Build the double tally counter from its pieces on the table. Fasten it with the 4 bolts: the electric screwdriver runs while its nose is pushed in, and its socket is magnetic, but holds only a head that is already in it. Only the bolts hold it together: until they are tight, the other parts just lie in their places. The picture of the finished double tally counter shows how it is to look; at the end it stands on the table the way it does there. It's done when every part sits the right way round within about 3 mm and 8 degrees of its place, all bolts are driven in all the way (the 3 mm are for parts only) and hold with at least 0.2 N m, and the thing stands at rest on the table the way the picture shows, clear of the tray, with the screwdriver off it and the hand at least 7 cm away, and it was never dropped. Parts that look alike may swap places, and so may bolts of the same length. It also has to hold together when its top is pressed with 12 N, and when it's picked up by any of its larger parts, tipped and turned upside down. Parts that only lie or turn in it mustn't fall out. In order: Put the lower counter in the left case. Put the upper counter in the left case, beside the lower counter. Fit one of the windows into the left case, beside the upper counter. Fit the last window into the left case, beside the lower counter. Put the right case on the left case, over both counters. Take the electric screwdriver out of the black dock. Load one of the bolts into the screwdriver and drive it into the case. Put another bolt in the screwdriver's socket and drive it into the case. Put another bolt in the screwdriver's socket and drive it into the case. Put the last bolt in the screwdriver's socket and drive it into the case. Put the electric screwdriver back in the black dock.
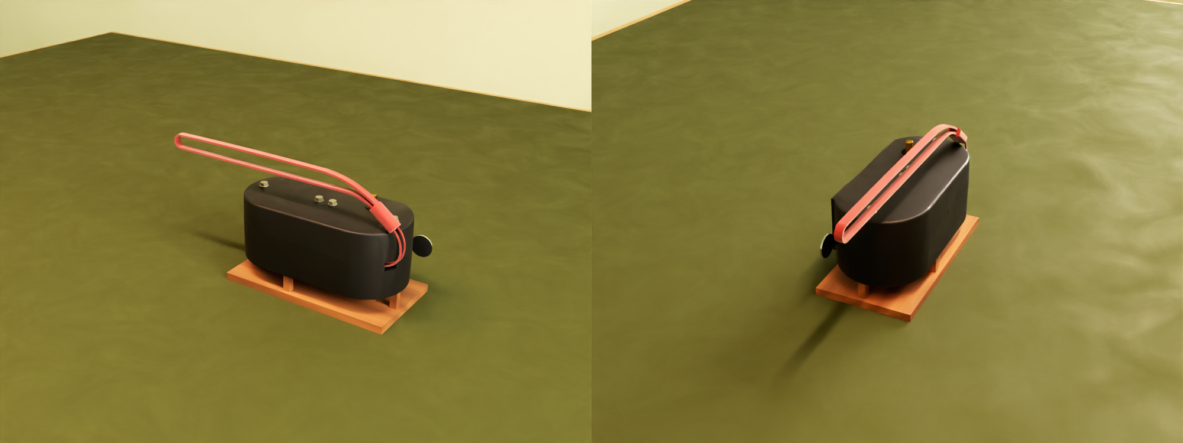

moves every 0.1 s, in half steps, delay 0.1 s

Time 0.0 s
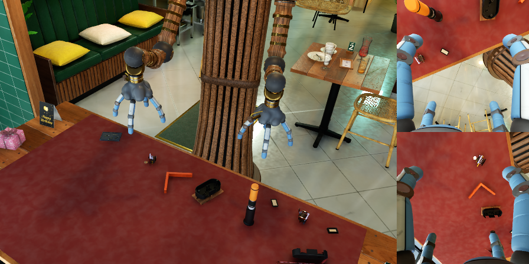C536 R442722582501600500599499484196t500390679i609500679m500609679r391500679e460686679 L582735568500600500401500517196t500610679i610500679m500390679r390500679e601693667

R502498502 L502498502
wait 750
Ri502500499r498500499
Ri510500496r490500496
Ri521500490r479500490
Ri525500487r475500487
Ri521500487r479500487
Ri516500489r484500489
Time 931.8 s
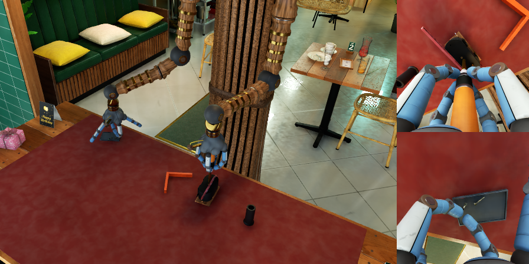C536 R392812666501600500444500583006t500487663i646500658m500512663r354500657e481699700 L525772562502600500404502529025t500525678i521500677m499481677r478497677e592700641

L503498505
hold
hold
hold
Lm501534476
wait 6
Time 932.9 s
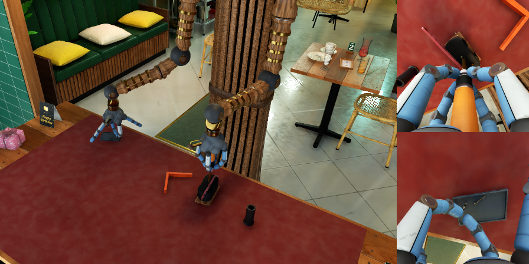C536 R392811666501600500444500583006t500487663i646500658m500512663r354500657e481699700 L525771562502600499404502529025t500525678i521500677m499481677r478497677e592700642

hold
hold
hold
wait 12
Lm500534476
hold
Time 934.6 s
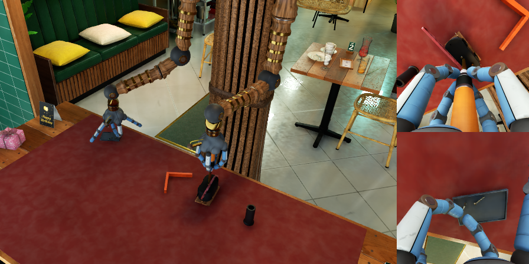C536 R392812666501600500444500583006t500487663i646500658m500512663r354500657e481699700 L525771562502600499404502530025t500525678i521500677m499481677r478497677e592700642

hold
hold
hold
hold
hold
hold
hold
hold
hold
hold
hold
hold
Lr534504477
hold
hold
hold
hold
hold
Li467499477
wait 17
L506500506498500501500
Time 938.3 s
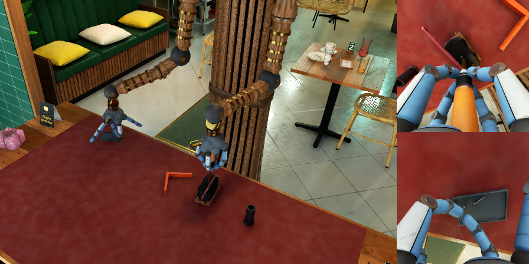C536 R392812666501600500444500583006t500487663i646500658m500512663r354500657e481699700 L525771562502600499405502530025t500525678i521500677m499481677r478497677e592700642

L507500512494500506500
L511504519489500509500
L514506524482502513500
L518508531477502516500i466499476
L520508534475500517500
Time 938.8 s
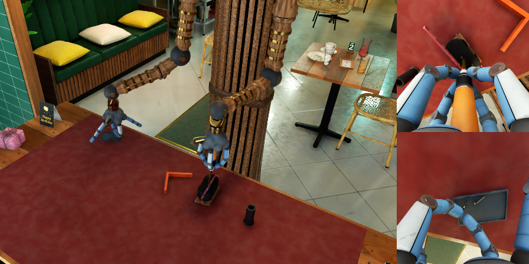C536 R392812666501600500444500583006t500487663i646500658m500512663r354500657e481699700 L526772565496599490405499530025t500525678i521500677m498481677r478497677e596699653

L519510533477500516500
L516508527480500514500
L512500521487502510500
L509492515494502506500
L510478513
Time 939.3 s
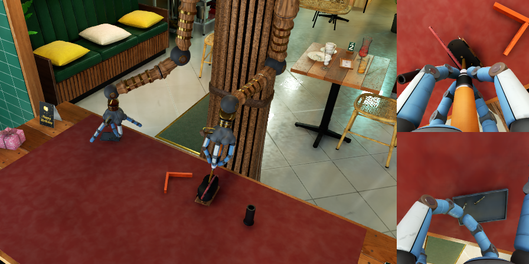C536 R392812666501600500444500583006t500487663i646500658m500512663r354500657e481699700 L530773571483594469405493531025t500525678i521500677m499481677r478497677e604695676

L511468510e516496507
L508470509
L507478508
L505488504
hold
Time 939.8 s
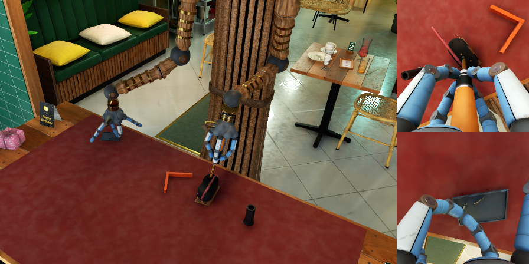C536 R392812666501600500444500583006t500487663i646500658m500512663r354500657e481699700 L532767574482593469405492531025t500525678i521500677m498481677r478497677e607694679

hold
hold
hold
hold
hold
hold
hold
hold
hold
hold
L503496501
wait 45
Li467500477
hold
hold
hold
hold
hold
hold
hold
hold
hold
hold
hold
hold
hold
hold
hold
hold
hold
hold
hold
hold
hold
hold
hold
hold
hold
hold
hold
hold
hold
hold
Li467499476m501534475
hold
hold
hold
hold
hold
hold
hold
hold
hold
hold
hold
hold
hold
hold
hold
hold
hold
hold
hold
hold
hold
hold
hold
hold
hold
hold
hold
hold
hold
hold
hold
hold
hold
hold
hold
hold
hold
R503502501
R501508502
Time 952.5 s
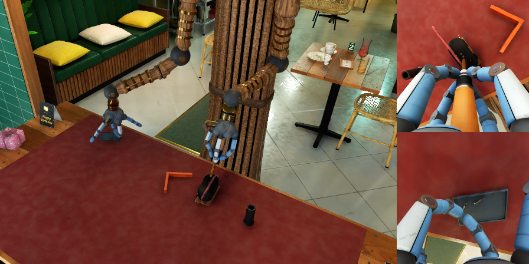C536 R392812666501600500444500583006t500487663i646500658m500512663r354500657e481699700 L532766574482593469405492531025t500525678i521500677m499481677r478497677e607694679

R499510503
R499512503
R501514502
R501512502
R501508502
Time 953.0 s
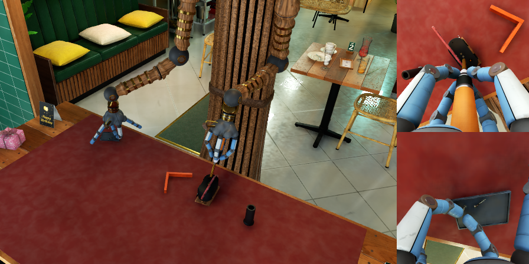C536 R392815666501600500444500583006t500487663i646500658m500512663r354500657e479699699 L532766574482593469405492531025t500525678i521500677m499481677r478497677e607694679

R501504502
R500502500
hold
R503502501
hold
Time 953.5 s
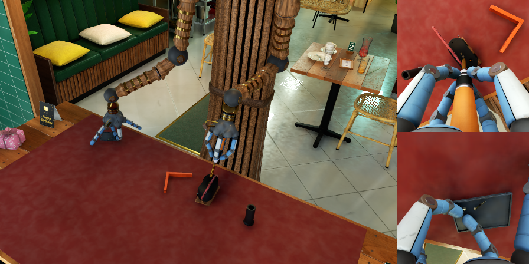C536 R391817666501600500444500583005t500488663i646500658m500512663r354500657e478699699 L532766574482593469405492531025t500525678i521500677m499481677r478497677e607694679

hold
hold
Rm500501501
Rt500499501
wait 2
Rt500504501m500496501
hold
Rt500505500m500495500
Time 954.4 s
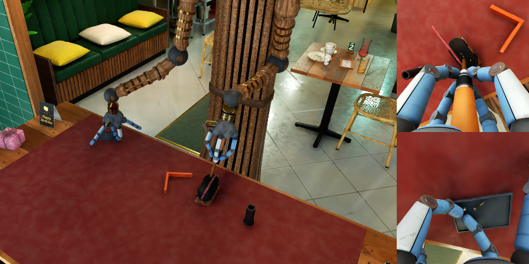C536 R391817666501600500444500583004t500489663i646500658m500512663r354500657e478699699 L532766574482593469405492531025t500525678i521500677m499481677r478497677e607694679

Rt500501499m500499499r501500500
Rt500501499i497500503m500497498r504500503
Ri495500505r507500506
Ri494500505
Ri495500504r507500505 Lr534505477
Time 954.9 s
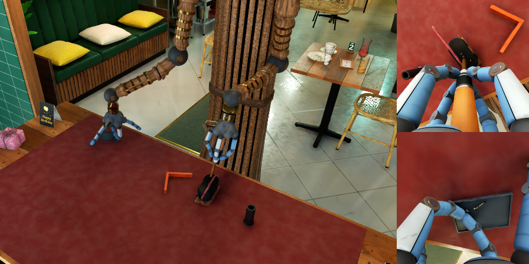C536 R391817666501600500444500583000t500492662i644500660m500508662r357500660e478699699 L532766574482593469405492531025t500525678i521500677m499481677r478497677e607694679

R503498501m500498499r506500505
R503494501r505500504
R503488501r503500502
R503480501m500499499r500500499
R503476501i504500497r499500499
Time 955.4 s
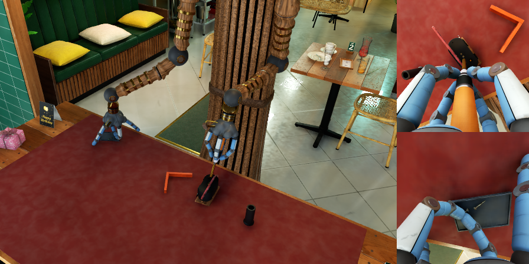C536 R391816666501600500444500583000t500492662i635500666m500508662r366500667e478699699 L532766574482593469405492531025t500525678i521500677m499481677r478497677e607694679

R503480501
R503488501
R503494501i503500498r499500500
hold
hold
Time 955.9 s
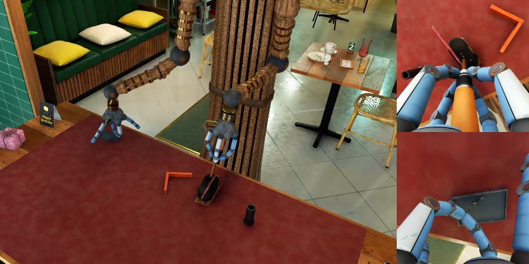C536 R392812666501600500444500583000t500492662i639500664m500508662r364500666e480699700 L532766574482593469405492531025t500525678i521500677m499481677r478497677e607694679

Rr496500497
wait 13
Li466498476
hold
hold
hold
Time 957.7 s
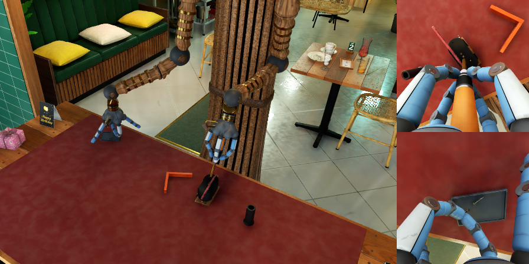C536 R391812666501600500444500583000t500492662i638500664m500508662r360500663e480699700 L532766574482593469405492531025t500525678i521500677m498481677r478497677e607694679

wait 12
Li466499476
hold
hold
hold
hold
hold
hold
hold
hold
R502494499
R502484499
R506474494497494499500
R516466476495482496500
R526462454490470492500
R536466432484456489500
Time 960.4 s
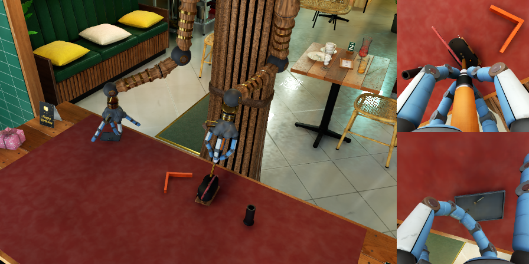C536 R393807664502600498439503579000t500492662i638500664m500508662r360500663e482699700 L532766574482593469405492531025t500525678i521500677m498481677r478497677e607694679

R544468418479446489500 L500496500
R550468412477442488500 L492492495504500502500
R552468411473442490500 L482486490510500508500
R550470412472444491500 L467476480515502514500
R549472415469444491500 L453468472522504517500
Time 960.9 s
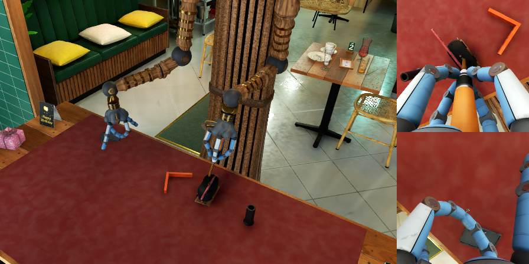C536 R405798641515597484410521538000t500492662i638500664m500508662r360500663e483699699 L529765573479594472406488531025t500525678i521500677m498481677r478497677e606695676

R550472416467444492500 L437460465529504522500
R549472415466446494500 L425456461535502528500
R549470410466446497500 L420454455538504529500
R547470407462448499500 L420454452538504529500
R548470409461450500500 L421450454537504531500
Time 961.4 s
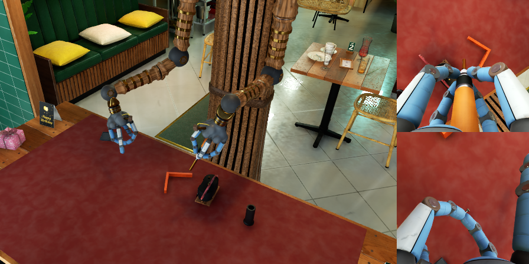C536 R418790617533589469406528481000t500492662i638500664m500508662r360500663e479699695 L510755564459591499412461526025t500525678i521500677m498481677r478497677e596700652

R552472411459452501500 L423448457537504531500
R552474411457452502500 L422450458536504530500
R553478410455452503500m499499500 L426460465533504527500
R550476412455454503500 L439478480523502519500
R544476422458460504500 L456494493514500512500
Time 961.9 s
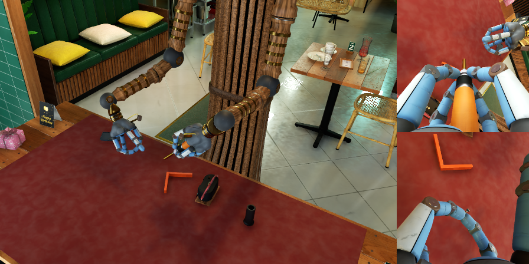C536 R432783591549576456427508432000t500492662i638500664m500508662r360500663e472697689 L487743553438573529427433511025t500525678i521500677m499481677r478497677e587697621

R538478438465470504500m500499499 L473500502507500508500
R528482458473480505500 L485502506
R520486474481488504500 L494500506
R511490484488492503500 L499502505
R507494489493494500500 L499502505
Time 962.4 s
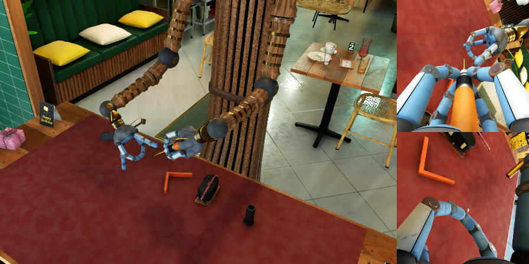C536 R441778575558564450447483417000t500492662i638500664m499507662r360500663e467695682 L479743553434567534431428507025t500525678i521500677m499481677r478497677e584696616

R505496492496498500500
R504498495497500499500 L499500503
R503496498497498499500 L501498502
Rm501499500
R503496501498500501500
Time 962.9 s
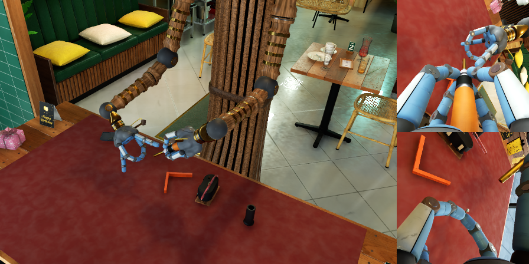C536 R442777573560562449450480416000t500492662i638500664m499507662r360500663e466694681 L479744553434567534431428507025t500525678i521500677m499481677r478497677e584696616

hold
Rm500499499
R501498502 Lt500475485
hold
hold
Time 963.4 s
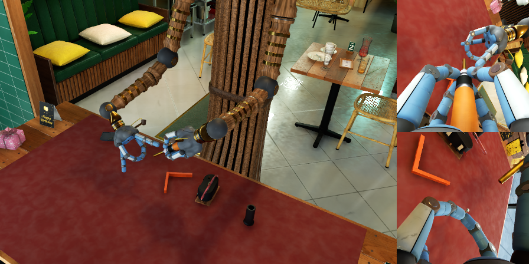C536 R443777572560562449450479416000t500492662i638500664m500507662r360500663e466694681 L479744553434567534431428507025t500525678i521500677m499481677r478497677e584696616

hold
hold
hold
hold
hold
hold
hold
hold
hold
hold
hold
hold
Lr535504477
hold
hold
hold
hold
hold
hold
hold
hold
Rt500501499
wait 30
Lr535505476
hold
L501498502
L498502504
L491510505
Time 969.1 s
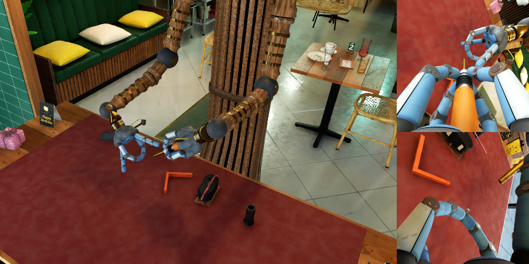C536 R442777572560562449450479416000t500492662i638500664m500507662r360500663e466694681 L479744553434567534431428507025t500525678i521500677m499481677r478497677e584696616

L479520512501500502500
L469528518
L467530522
L467528522500498500500
L474520523
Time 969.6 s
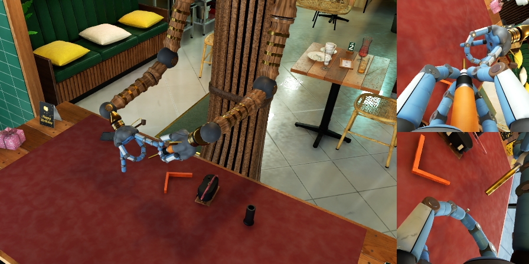C536 R442777572560562449450479416000t500492662i638500664m500507662r360500663e466694681 L472751557433566535431428506025t500525678i521500677m499481677r478497677e582695615

L482512520
L488506514
L493504511
L497500507
L499498503
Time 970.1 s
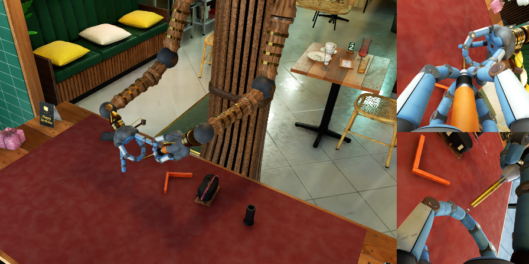C536 R442777573560562449450479416000t500492662i638500664m500507662r360500663e466694681 L466755561433566534431428506025t500525678i521500677m499481677r478497677e581695616

L499498503m500534475
hold
L502498503
R501496502
hold
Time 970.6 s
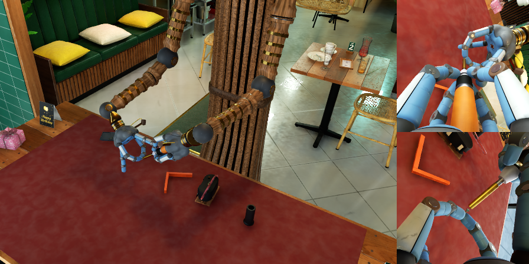C536 R442776572560562449450479416000t500492662i638500664m500507662r360500663e466694681 L465755562433566534431428506025t500525678i521500677m498481677r478497677e581695616

hold
R504500502
hold
R503498501
hold
R501496502
hold
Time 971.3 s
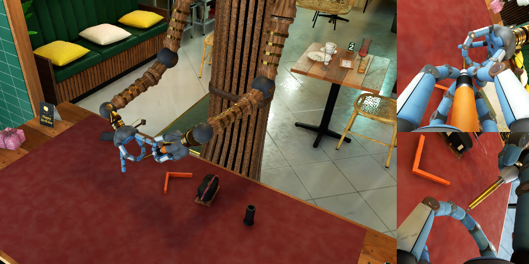C536 R442776572560562449450479416000t500492662i638500664m500507662r360500663e466694681 L465755562433566534431428506025t500525678i521500677m498481677r478497677e581695616

hold
R503500501
hold
R503496501
hold
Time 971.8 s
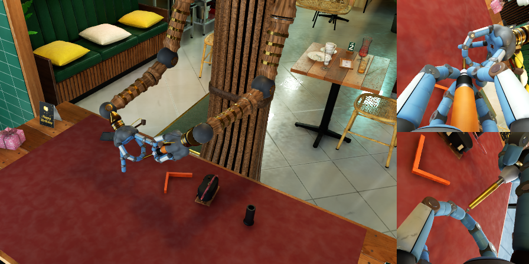C536 R442777572560562449450479416000t500492662i638500664m500507662r360500663e466694681 L465755562433566534431428506025t500525678i521500677m498481677r478497677e581695616

R502498503
Lr535504476
R503500501
hold
R501496502
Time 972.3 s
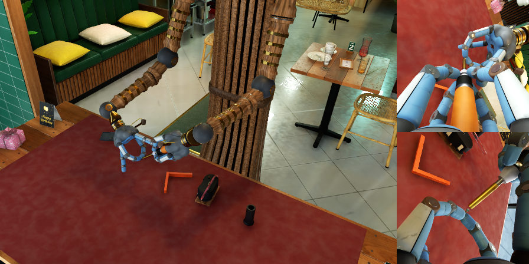C536 R442776573560562449450479416000t500492662i638500664m500507662r360500663e466694681 L465755562433566534431428506025t500525678i521500677m498481677r478497677e581695616

R501496502
hold
hold
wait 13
R505498501 Lm501534476
hold
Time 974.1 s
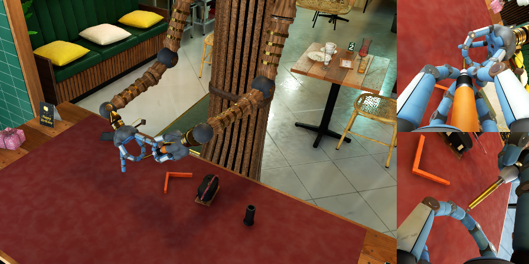C536 R442776572560562449450479416000t500492662i638500664m500507662r360500663e466694681 L465755562433566534431428506025t500525678i521500677m498481677r478497677e581695616

R505498501
R505498501
hold
R504496500
hold
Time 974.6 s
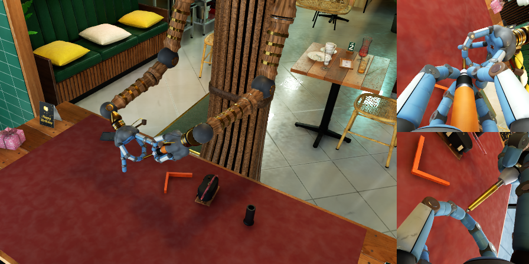C536 R443776572560562449450479416000t500492662i638500664m500507662r360500663e467694681 L465755562433566534431428506025t500525678i521500677m499481677r478497677e581695616

hold
hold
R503498501
hold
hold
R503498501
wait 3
R503500501
hold
R503496501
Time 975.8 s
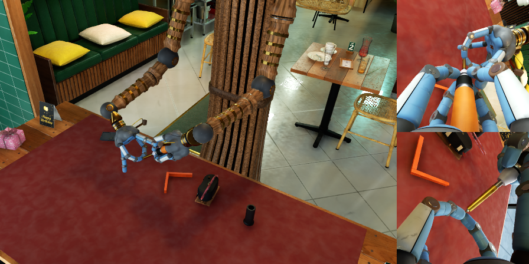C536 R444776572560562449450479416000t500492662i638500664m500507662r360500663e467694681 L465755562433566534431428506025t500525678i521500677m499481677r478497677e581695616

hold
R503496501
hold
hold
R502496503
hold
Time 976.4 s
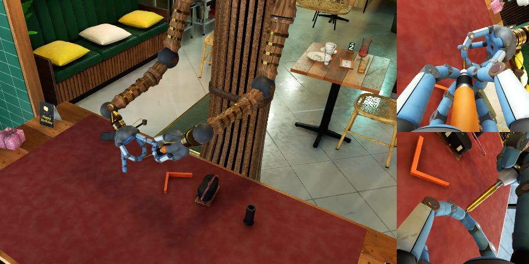C536 R444776572560562449450479416000t500492662i638500664m500507662r360500663e467694681 L465755562433566534431427506025t500525678i521500677m499481677r478497677e581695616

hold
hold
hold
hold
Lr535505476
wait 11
Rm501499499
hold
hold
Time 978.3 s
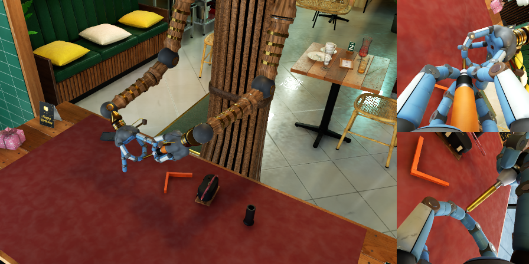C536 R444776572560562449450479416000t500492662i638500664m500508662r360500663e467695681 L465755562433566534431427506025t500525678i521500677m499481677r478497677e581695616

hold
hold
hold
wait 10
Rm500499500
hold
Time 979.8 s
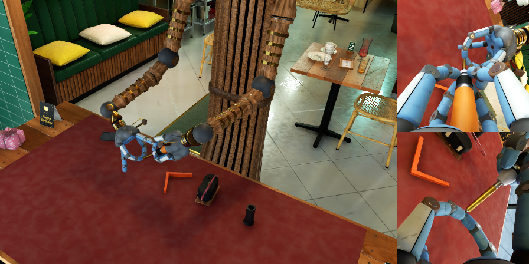C536 R444776572560562449450479416000t500492662i638500664m500508662r360500663e467695681 L465755562433566534431427506025t500525678i521500677m499481677r478497677e581695616

hold
hold
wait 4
Rm499499499 Li466500476
hold
hold
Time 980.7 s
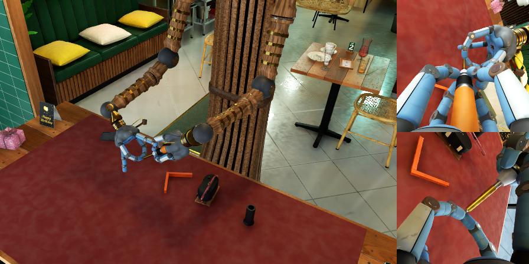C536 R444776572560562449450479416000t500492662i638500664m500507663r360500663e467695681 L465755562433566534431428506025t500525678i521500677m499481677r478497677e581695616

Rm500499499
hold
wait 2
R501498502 Li466499476
R499498503
R498498504
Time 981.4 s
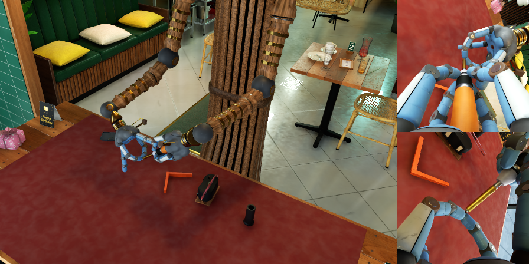C536 R444776572560562449450479416000t500492662i638500664m500507662r360500663e467695681 L465755562433566534431428506025t500525678i521500677m499481677r478497677e581695616

R499498505
hold
R501500502
hold
hold
